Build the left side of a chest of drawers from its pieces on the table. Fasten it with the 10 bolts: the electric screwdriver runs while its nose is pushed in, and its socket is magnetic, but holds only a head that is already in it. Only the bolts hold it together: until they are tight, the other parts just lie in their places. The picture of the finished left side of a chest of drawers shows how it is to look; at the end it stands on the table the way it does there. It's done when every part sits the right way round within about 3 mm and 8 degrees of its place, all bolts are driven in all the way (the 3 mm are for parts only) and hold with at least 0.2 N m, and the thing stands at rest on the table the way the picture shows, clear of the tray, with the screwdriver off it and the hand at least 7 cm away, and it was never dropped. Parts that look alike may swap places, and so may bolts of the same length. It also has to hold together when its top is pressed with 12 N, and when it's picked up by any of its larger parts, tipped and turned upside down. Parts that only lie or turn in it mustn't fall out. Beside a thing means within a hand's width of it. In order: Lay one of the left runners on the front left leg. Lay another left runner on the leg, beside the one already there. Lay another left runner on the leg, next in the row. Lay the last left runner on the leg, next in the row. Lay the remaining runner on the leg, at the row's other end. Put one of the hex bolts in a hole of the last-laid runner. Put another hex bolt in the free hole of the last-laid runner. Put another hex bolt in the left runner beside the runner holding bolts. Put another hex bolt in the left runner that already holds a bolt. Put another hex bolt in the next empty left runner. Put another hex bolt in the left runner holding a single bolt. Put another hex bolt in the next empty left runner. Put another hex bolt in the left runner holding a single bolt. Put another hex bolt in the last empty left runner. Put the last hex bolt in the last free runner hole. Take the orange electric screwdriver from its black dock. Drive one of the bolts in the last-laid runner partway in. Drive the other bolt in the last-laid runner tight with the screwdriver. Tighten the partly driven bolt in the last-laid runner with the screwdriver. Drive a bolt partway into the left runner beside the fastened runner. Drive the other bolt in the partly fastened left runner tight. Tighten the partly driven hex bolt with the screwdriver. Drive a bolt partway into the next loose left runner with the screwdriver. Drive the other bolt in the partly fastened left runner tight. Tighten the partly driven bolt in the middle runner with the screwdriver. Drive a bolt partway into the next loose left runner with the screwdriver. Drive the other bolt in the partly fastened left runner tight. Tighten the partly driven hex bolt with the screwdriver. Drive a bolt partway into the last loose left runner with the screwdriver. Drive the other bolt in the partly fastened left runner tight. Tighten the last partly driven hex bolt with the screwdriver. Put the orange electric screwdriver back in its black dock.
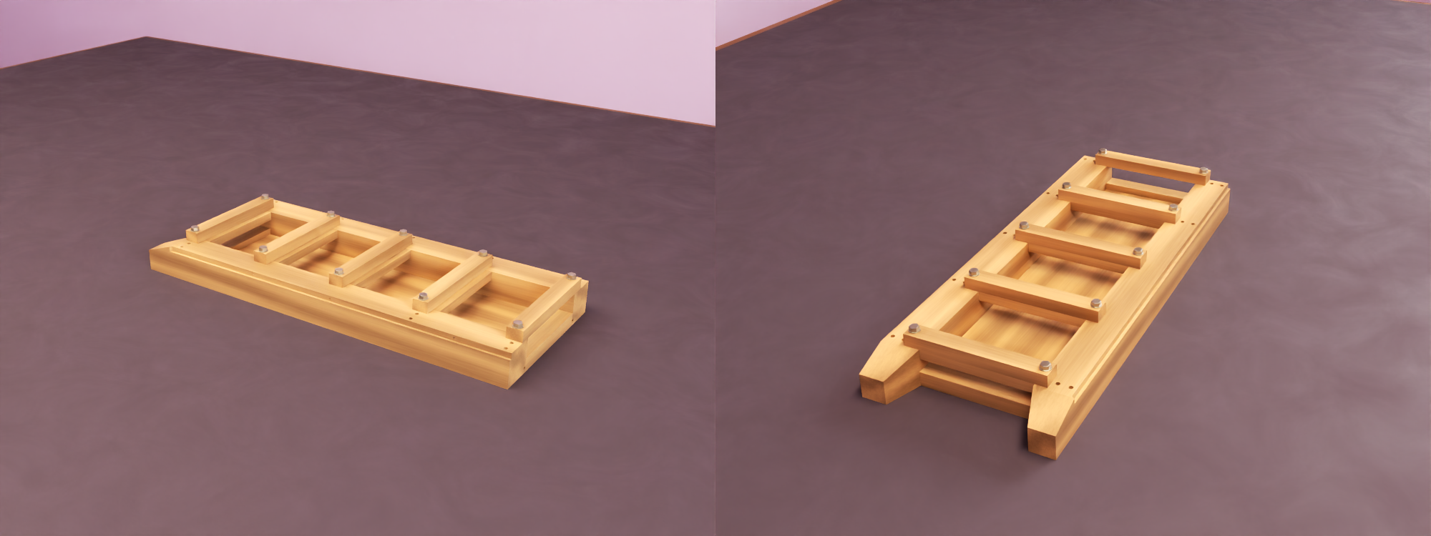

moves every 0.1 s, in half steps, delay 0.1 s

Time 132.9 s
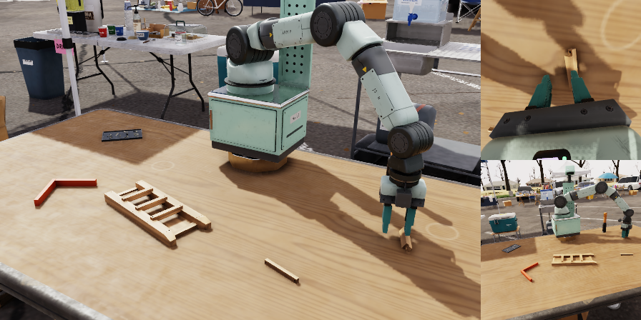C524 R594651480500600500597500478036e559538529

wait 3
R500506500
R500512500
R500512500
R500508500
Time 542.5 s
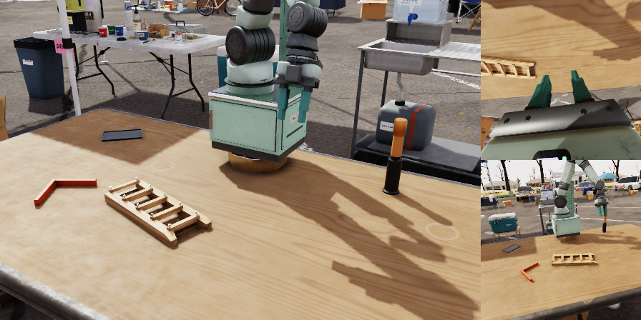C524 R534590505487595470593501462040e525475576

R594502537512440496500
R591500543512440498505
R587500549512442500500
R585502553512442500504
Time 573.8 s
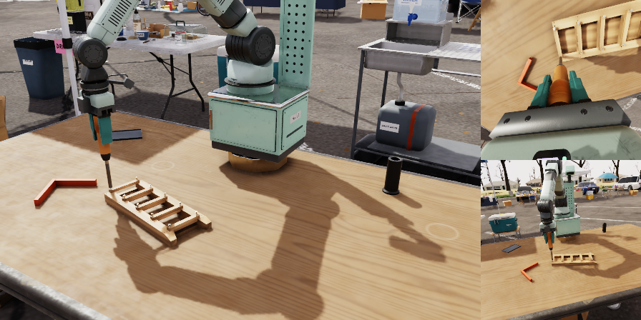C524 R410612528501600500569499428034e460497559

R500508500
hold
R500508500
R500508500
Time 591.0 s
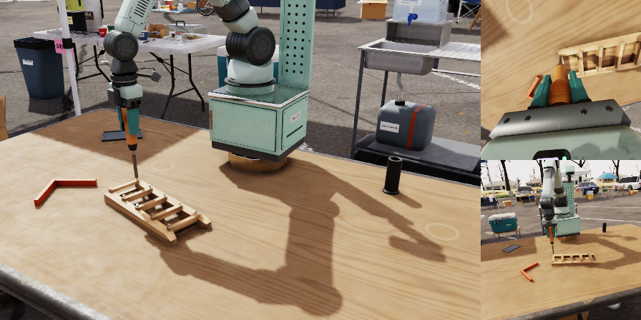C524 R425611543500600499569499428034e465487571

hold
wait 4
R500500500
hold
R500502500
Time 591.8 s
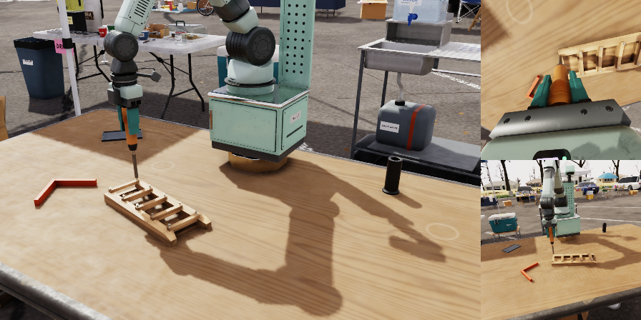C524 R425611543500600499569499428034e465487571

hold
R500502498
hold
R502500498
R500500500
hold
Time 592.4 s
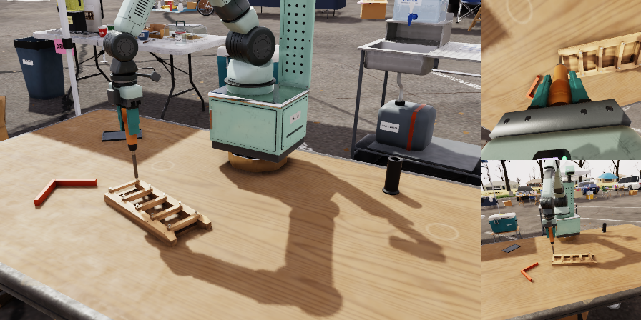C524 R425611542500600500569499428034e465487570

R498500502
R496500500
hold
R498500498
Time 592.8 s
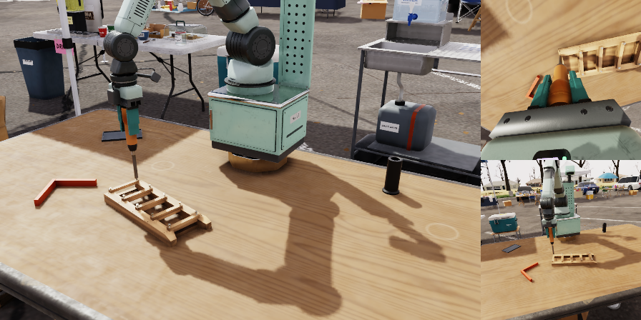C524 R425611543500600499569499428034e465487571

R498502496
R500502496
R502500496
R504500498
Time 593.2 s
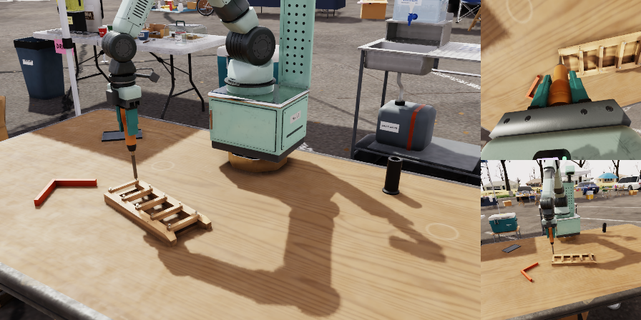C524 R424611542501600500569500428034e465488570

hold
R502500502
R502500502
R500500504
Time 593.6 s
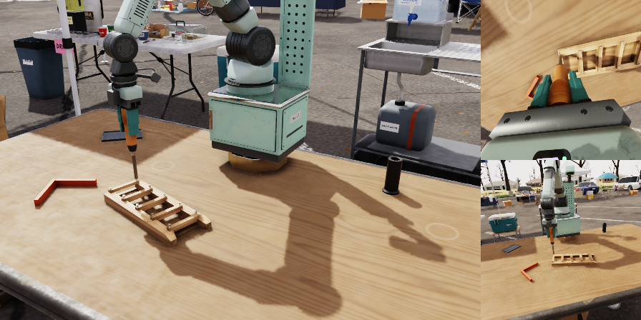C524 R425612542500600500569500428034e465487570

hold
R498500500
hold
hold
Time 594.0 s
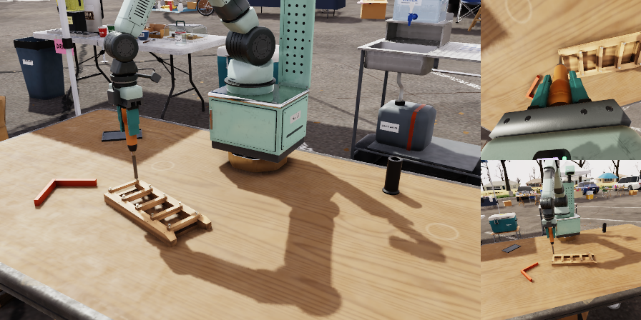C524 R425612543500600499569499428034e465487571

R500500498
hold
hold
hold
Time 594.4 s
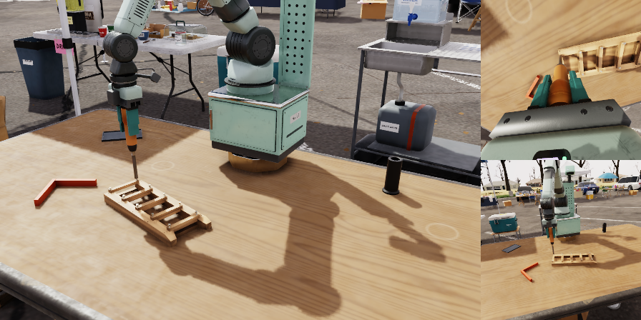C524 R425612542500600500569500428034e465487570

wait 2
R500502500
R500504500
R500506500
R500508500
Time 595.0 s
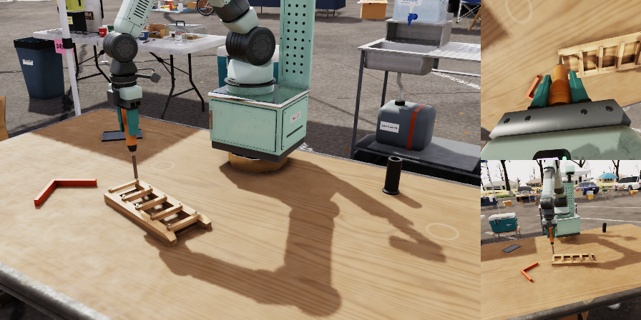C524 R425612542501600500569499428034e465487570

hold
hold
R500506500
R500508500
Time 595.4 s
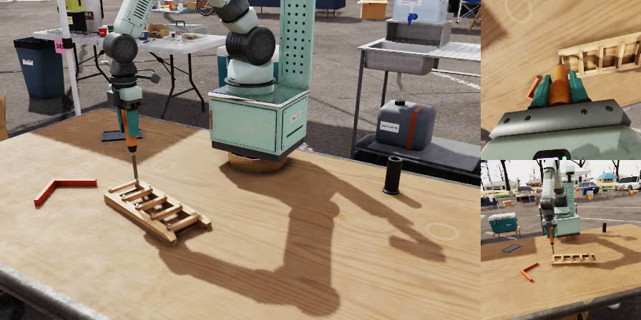C524 R425612542501600500569499428034e464488570

hold
hold
R500508500
hold
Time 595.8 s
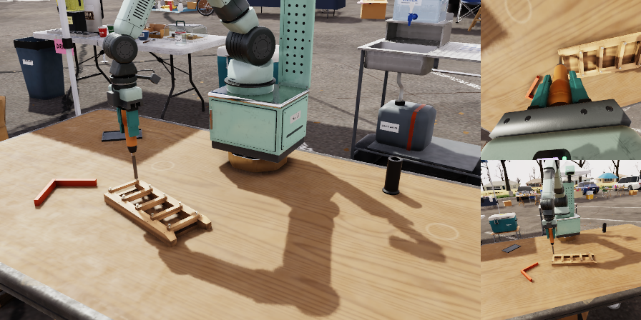C524 R425613542501600500569499428034e464488570

hold
hold
R500508500
hold
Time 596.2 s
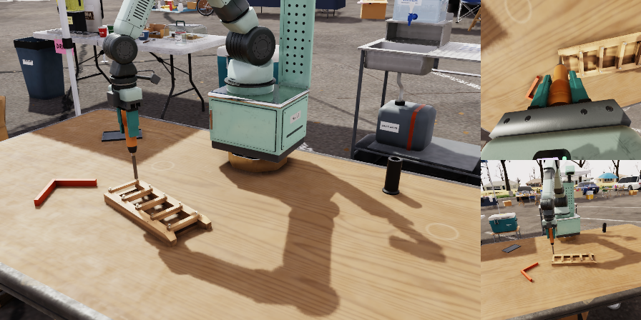C524 R425613542501600500569499428034e464488570

hold
hold
hold
hold
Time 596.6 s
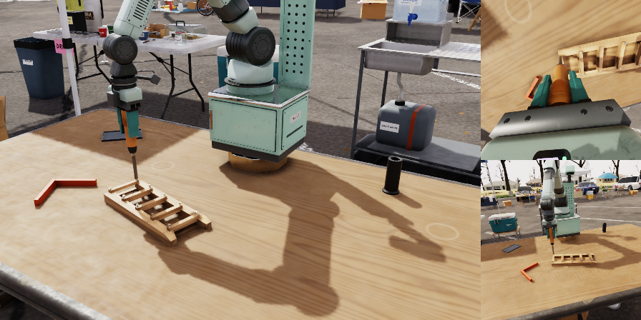C524 R425613542501600500569499428034e464488570

hold
hold
hold
R500508500
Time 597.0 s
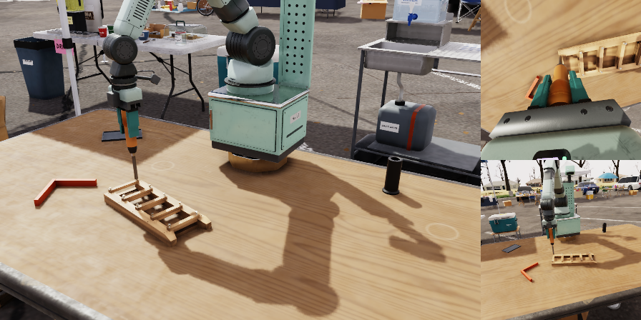C524 R425613542501600500569499428034e464488570

hold
hold
R500508500
hold
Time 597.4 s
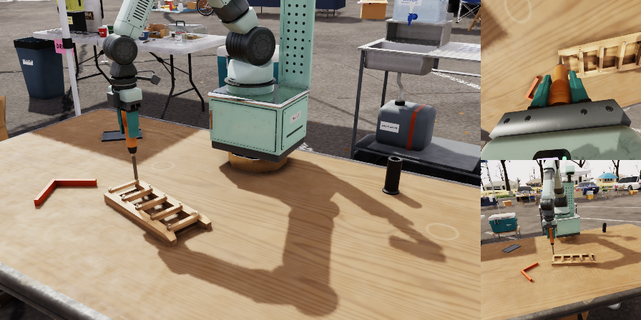C524 R425613542501600500569499428034e464488570

hold
hold
hold
hold
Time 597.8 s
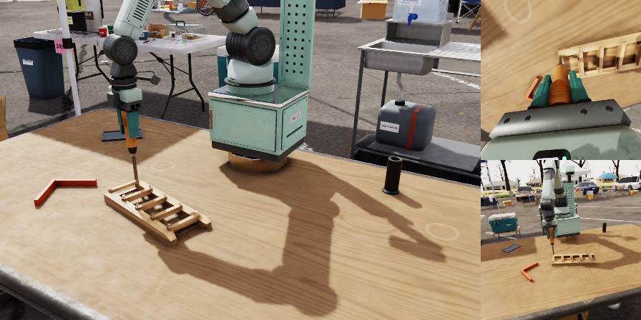C524 R425613542501600500569499428034e464488570

hold
hold
hold
R500508500
